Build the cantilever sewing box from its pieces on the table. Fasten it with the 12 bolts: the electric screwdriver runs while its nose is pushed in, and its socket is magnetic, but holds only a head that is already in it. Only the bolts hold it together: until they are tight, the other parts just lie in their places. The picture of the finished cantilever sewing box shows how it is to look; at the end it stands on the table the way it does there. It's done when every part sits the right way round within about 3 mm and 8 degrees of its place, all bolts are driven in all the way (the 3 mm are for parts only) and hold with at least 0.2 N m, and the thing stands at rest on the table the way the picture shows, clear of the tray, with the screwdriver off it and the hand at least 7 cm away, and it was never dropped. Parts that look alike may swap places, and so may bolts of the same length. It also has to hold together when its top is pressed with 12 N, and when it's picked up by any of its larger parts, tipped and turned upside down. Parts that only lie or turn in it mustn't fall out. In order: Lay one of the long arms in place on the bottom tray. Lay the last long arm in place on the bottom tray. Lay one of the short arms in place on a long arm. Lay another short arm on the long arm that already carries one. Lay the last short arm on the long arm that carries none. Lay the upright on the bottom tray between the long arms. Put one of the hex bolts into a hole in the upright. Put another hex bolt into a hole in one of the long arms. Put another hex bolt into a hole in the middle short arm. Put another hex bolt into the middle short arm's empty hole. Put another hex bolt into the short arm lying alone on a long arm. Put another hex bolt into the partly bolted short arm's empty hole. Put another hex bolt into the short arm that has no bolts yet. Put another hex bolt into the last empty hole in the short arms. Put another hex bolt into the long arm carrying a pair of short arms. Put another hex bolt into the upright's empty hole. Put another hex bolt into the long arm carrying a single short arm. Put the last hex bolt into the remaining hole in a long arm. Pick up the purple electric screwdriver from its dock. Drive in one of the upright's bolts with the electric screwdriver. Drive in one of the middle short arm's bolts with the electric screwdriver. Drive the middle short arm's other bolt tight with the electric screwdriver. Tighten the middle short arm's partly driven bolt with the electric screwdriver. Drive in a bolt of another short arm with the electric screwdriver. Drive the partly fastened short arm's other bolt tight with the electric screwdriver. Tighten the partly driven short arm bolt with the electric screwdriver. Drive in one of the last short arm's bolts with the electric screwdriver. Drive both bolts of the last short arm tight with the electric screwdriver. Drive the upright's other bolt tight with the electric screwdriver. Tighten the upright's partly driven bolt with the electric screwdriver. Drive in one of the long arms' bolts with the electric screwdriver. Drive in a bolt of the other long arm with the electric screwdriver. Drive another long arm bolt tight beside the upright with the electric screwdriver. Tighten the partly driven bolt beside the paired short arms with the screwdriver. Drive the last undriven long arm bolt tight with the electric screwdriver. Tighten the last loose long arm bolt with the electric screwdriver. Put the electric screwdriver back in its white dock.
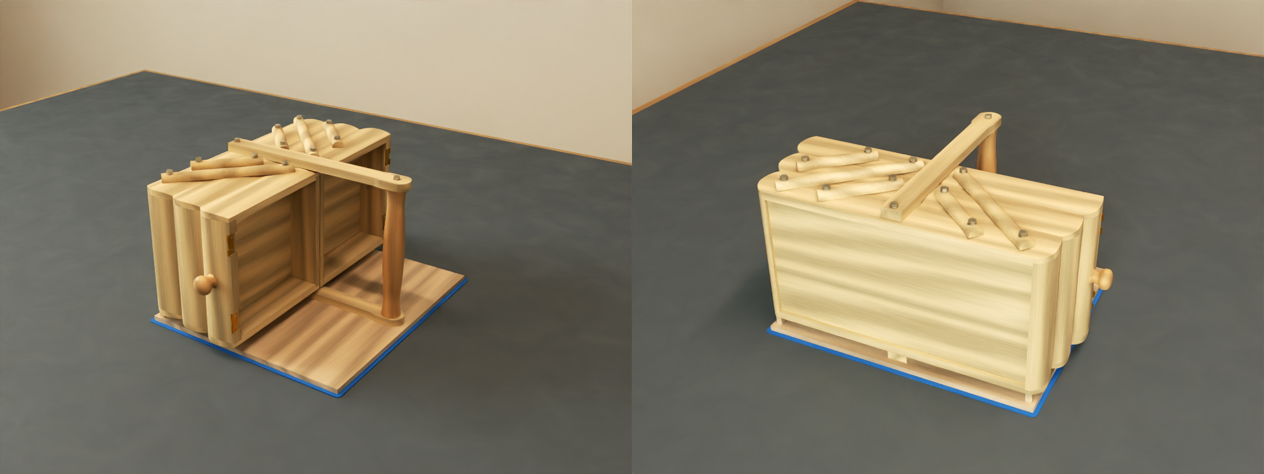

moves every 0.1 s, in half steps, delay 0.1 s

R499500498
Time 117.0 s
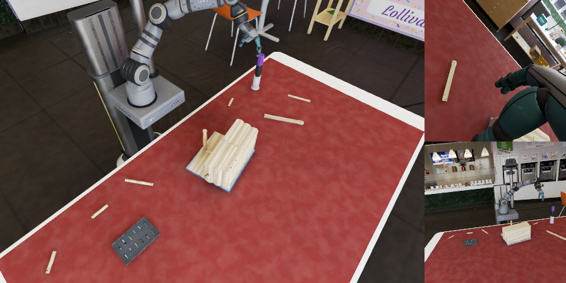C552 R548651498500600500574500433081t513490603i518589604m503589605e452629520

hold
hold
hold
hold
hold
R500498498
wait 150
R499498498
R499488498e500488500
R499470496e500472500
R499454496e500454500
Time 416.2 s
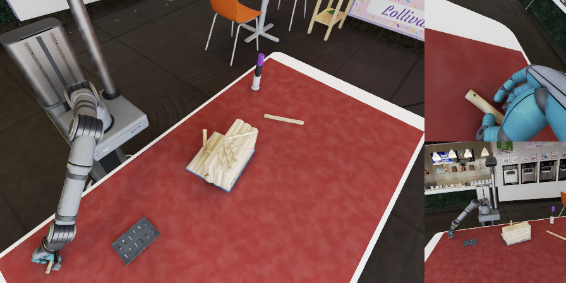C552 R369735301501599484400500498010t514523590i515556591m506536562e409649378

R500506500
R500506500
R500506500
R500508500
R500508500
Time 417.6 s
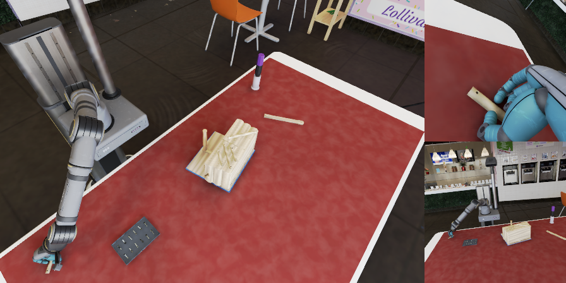C552 R369737301501599484400500498006t514526588i515553590m506536558e409650377

Rm500501498
Ri500499500
Rt500502500i500498500
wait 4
Re510512502
hold
R500500500t500502500
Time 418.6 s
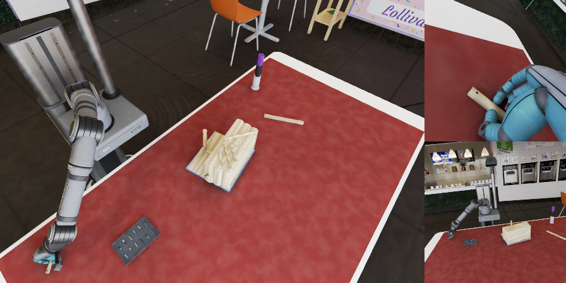C552 R369737301501599484400500498003t515528589i515551590m506537555e409651377

R500486500
R500470500t500501501
R500462498t500498501i500501501m500499502
R500468498t500495501i499504501m500500505
R500482498t500494501i499505501
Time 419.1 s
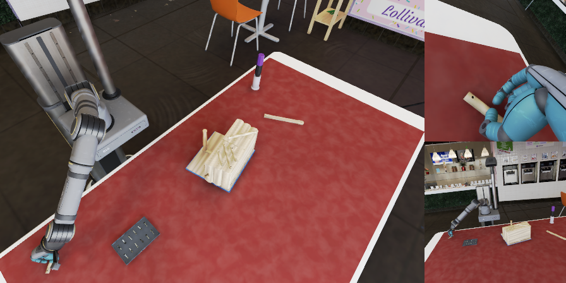C552 R369733301501599484400500498002t515529589i515551590m506537556e410649379

Rm500500505
hold
hold
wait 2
R500496500
R500484500
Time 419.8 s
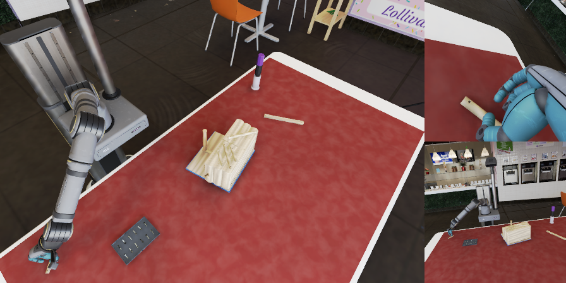C552 R369731301501599484400500498010t515524590i514556591m506537562e410648379

R500478500
R502482500
hold
hold
hold
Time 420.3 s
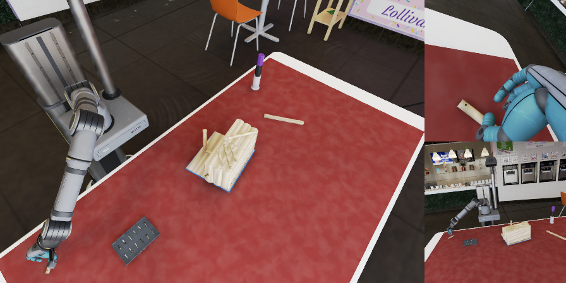C552 R369728301501599484400500498010t515523590i514556591m506537562e410646380

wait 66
R500498502
R498488508
R498474516
R497464528501500502500
R497462540
R498472543
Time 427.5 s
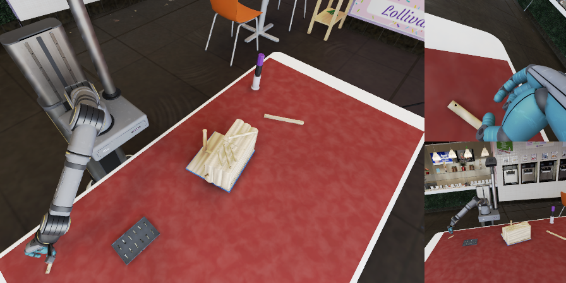C552 R369723304500599484400500497010t515523590i514556591m506537562e411642382

R498486536
R499496522
R500500510
hold
hold
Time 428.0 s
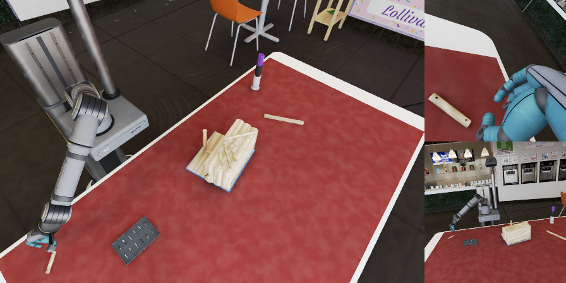C552 R369721310500599484400499497010t515523590i514556591m506537562e414636386

R500500500
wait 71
R500510490
R499526477500498500500
R499546463
R501558453
R501560459
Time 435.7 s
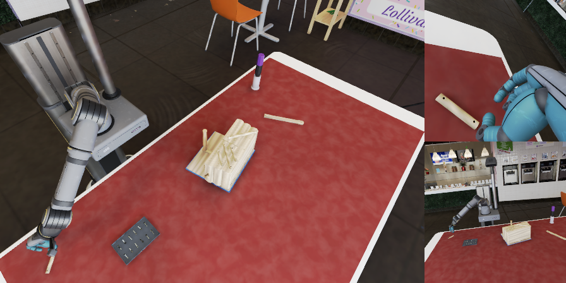C552 R368725307500599485400499497010t515523590i514556591m506537562e413640383

R502554474
R501536488499500498500
R501518496
hold
hold
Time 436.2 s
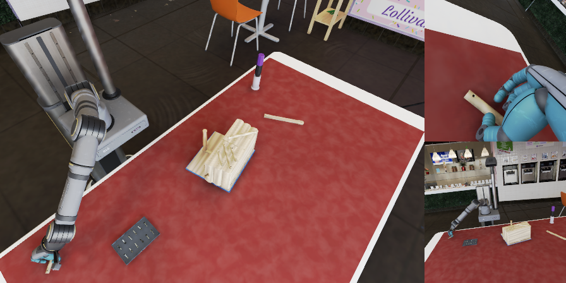C552 R369735301500599485400500497010t515523590i514556591m506537562e410650378

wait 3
R500500500
R500504500
R500506500
R500506500
R500506500
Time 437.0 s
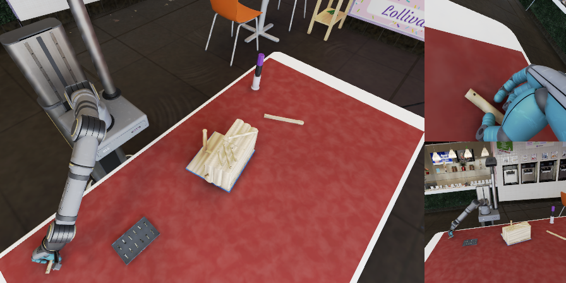C552 R369736301501599484400500497010t515523590i514556591m506537562e410651378

R500506500
R500506500
R500508500
hold
R500510500t500503500i500497500m500500499
R500508500i500497499m500500497
hold
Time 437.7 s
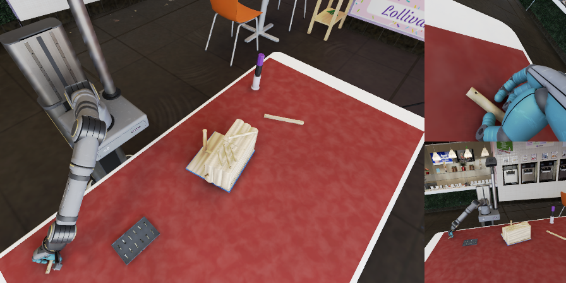C552 R369737301501599484400500497010t515524590i514556591m506537562e410651378

R500506500t500503500m500500497
R498504500i500499500m500500497
hold
Ri500499500m500500497
Rt500502500i500499500
R498506500m500501498
Ri500499500
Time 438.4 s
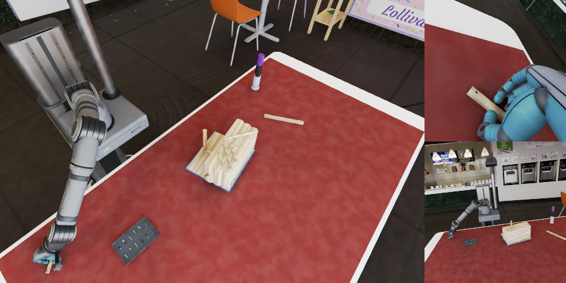C552 R369737301501599484400500497005t515527589i515552590m506537555e410651378

hold
Rt500502501
Ri500499501
hold
Re508508502
Rt500502500i500499500
R500498500i500499500
R500484500
R500468500m500500501
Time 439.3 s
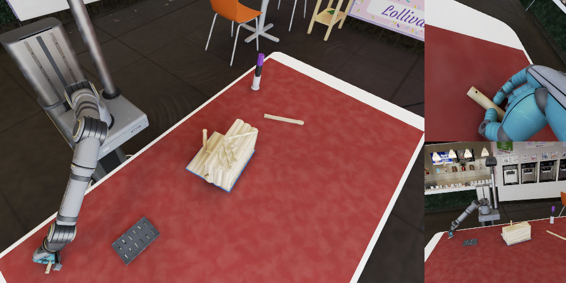C552 R369737301501599484400500497002t515529589i515550590m506538555e411652378

R501460502t500498501i500502501m500499503
R501468502t499495501i499504501m500500505
Rt499494501i499505501m500500505
R500494500m500500505
hold
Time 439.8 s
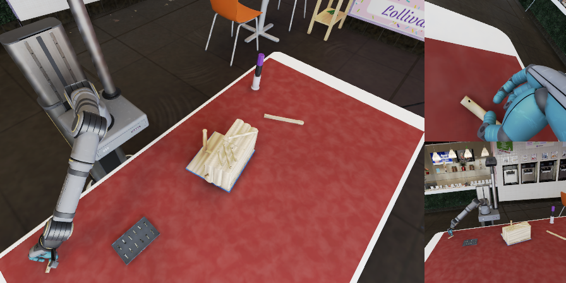C552 R369731301501599484400500497008t514525590i515554591m506537560e411648379

Ri500501500
Rt500499500
hold
R500494500
R500484500
R500478500
hold
R500492500
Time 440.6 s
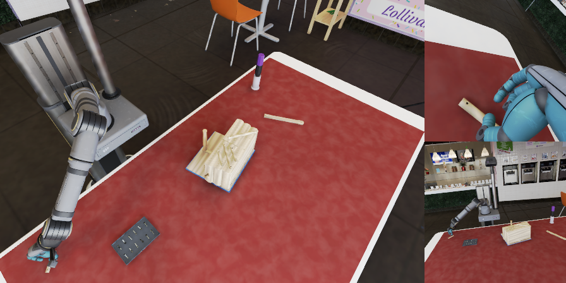C552 R369728302501599484400500497010t514523590i514556592m506537562e411646380

hold
hold
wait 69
R500492502
R500480510
R501470521
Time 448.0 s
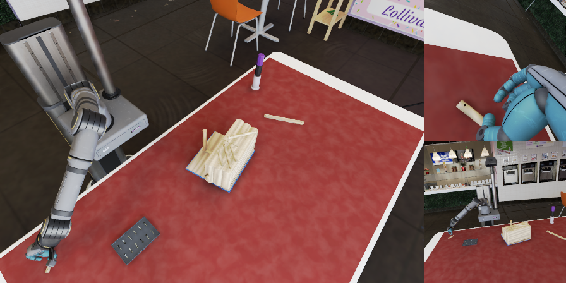C552 R369727302501599484400500497010t514523590i514556592m506537562e411646380

R500466535
R499472541500500502500
R497484538
R498496526
hold
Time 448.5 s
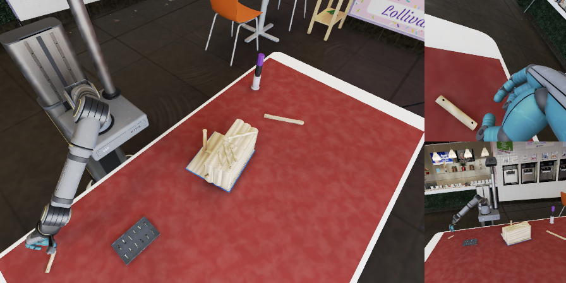C552 R369721309500599484400499496010t514523590i514556592m506537562e415638385

hold
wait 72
R500500498
R501512488
R500528475
R501546461
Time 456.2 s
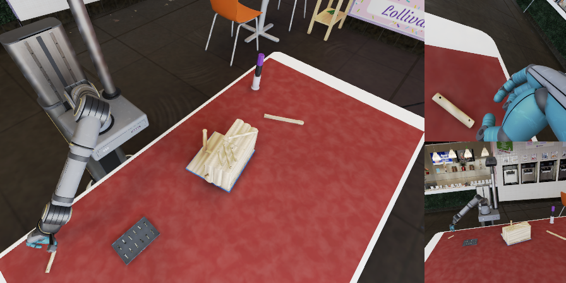C552 R368722310500599484400499497010t514523590i514556592m506537562e415638386

R504556458500502498500
R502558467
R500552482
R499534494
R499516498
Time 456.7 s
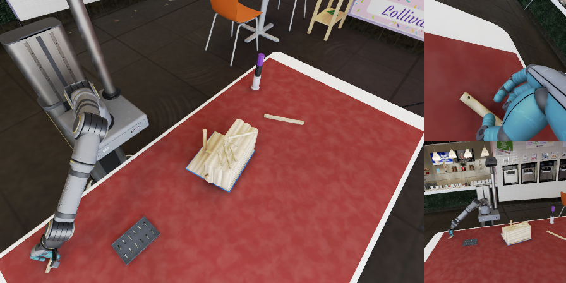C552 R369734302500599485400500498010t514523590i514556592m506537562e412650379

hold
hold
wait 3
R502502500
R502504500
R500506500
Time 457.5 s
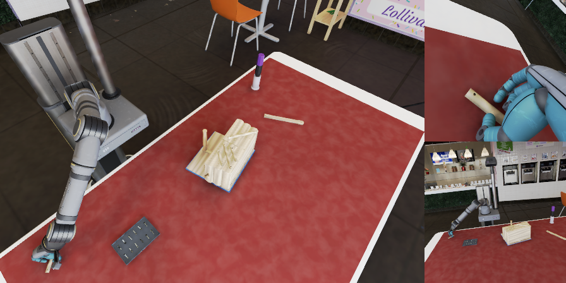C552 R369736302500599484400500498010t514523590i514556592m506537562e411651378

R500506500
R500506500
R500508500
hold
R500510500t501502501i500498501
Rt500501500i500499500
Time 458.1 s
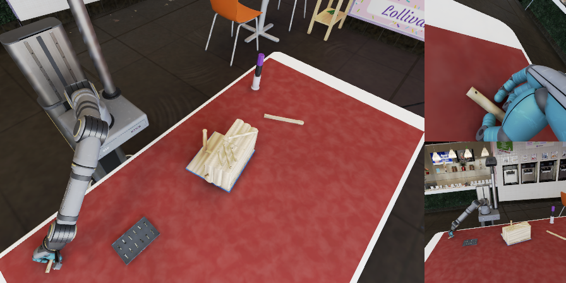C552 R369737302500599484400500498010t514523590i515555591m506537562e411652378

R500508500t500503499i500497499m500500498
Rm500500497
R500506500
Rm500500497
Rt500502501m500500497
hold
Ri500499501m500500497
Rt500502500
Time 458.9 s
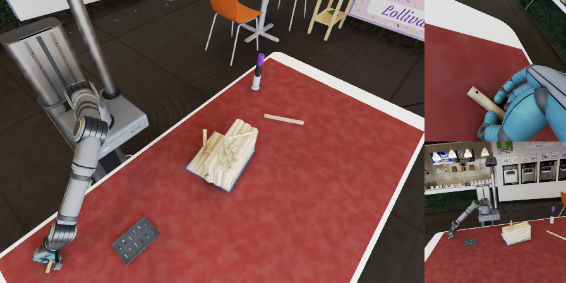C552 R369737302501599484400500498006t514526589i515553590m506537557e411652378

R498508500i500498500
hold
R500508500
Rt501501501
hold
R500506500
Rt500501501i500499501
R500506500
Rt500502500
Ri500499500
hold
Ri500499500
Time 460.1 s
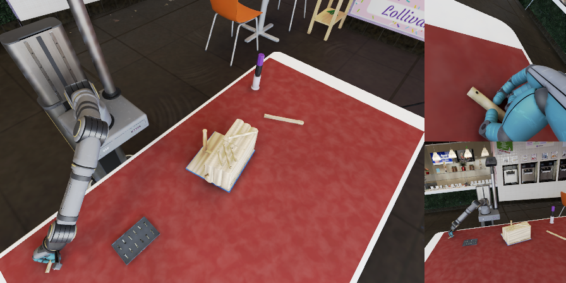C552 R369737302500599484400500498002t514529589i515550590m506537555e411652378

hold
Rt500502500i500498500
R500496502
R501480502t500503500i500497500
R501468502t501504499m500500499e508484510
R500462502t501505499i501496499
R500472502i501495498m500501498
R500484500
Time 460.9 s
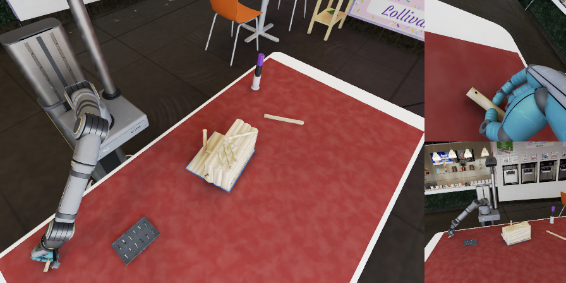C552 R369733302500599484400500498001t515530589i515550591m506537554e412650380

Rt501505498
Ri501495497
hold
hold
Rt500506497
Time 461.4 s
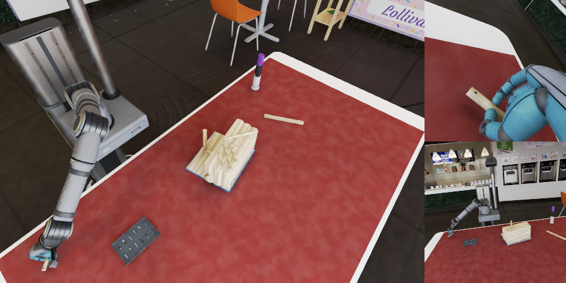C552 R369731302500599484400500498001t515530590i516549591m506538553e412648380

hold
R500500500
hold
hold
hold
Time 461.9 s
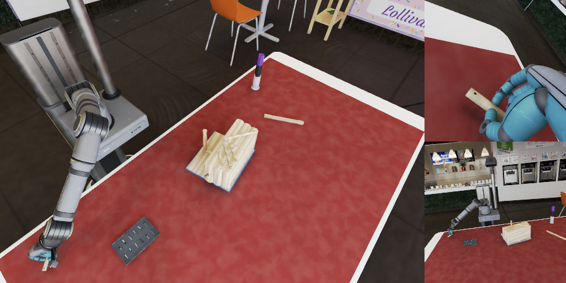C552 R369731302500599484400500498001t515530590i516550591m506538553e412648380

hold
hold
Ri501495498
hold
hold
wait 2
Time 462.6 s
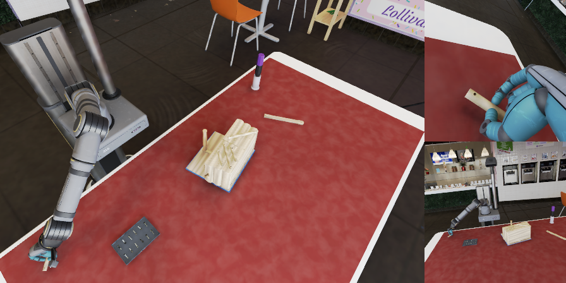C552 R369731302500599484400500498001t514530590i516550591m506538553e412648380

hold
hold
hold
Rt501506497
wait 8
Rt502506497
hold
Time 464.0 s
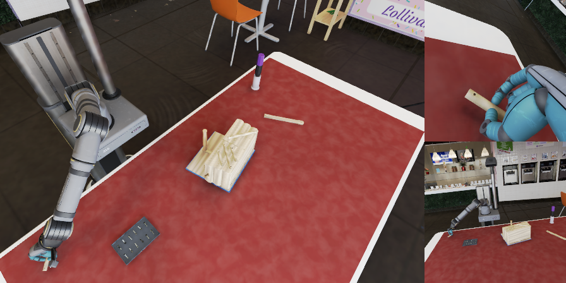C552 R369731302500599484400500498001t514530590i516550592m506538553e412648380

hold
hold
hold
R505490503500496500500
R513476507500492500500
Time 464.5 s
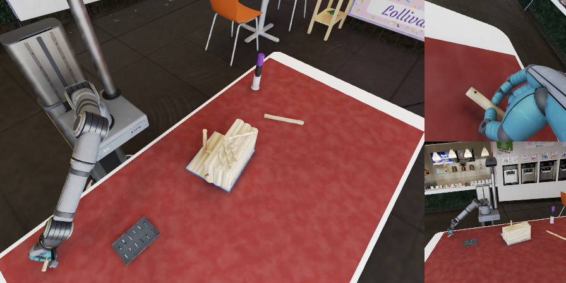C552 R369731302500599484400500498001t515530590i516550592m506538553e412648380

R529460517500484500500
R545452527500476500500
R561450537500468500500
R571452546500464498500
R582452552500462498500
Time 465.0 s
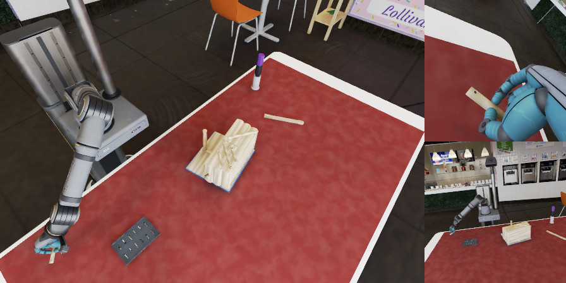C552 R378722308503599484402500481001t515530590i516550592m506538553e417639387

R588452556500460498500
R593454559502460500500
R595456559502460499500
R596458562502460499500
R596456562500460498500
